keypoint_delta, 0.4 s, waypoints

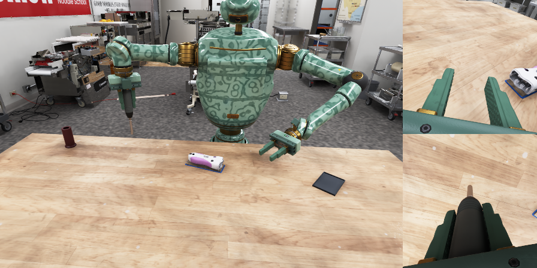R -284 340 911, 1 100 0, 90 -1 43, 32. L 247 474 769, -79 24 -56, -58 0 82, 40. Base. Camera 1326, 0 45 89, 100 -1 0

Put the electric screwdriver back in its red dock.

R411493521507499505489500497 L507500497501500501501500501 B500500500
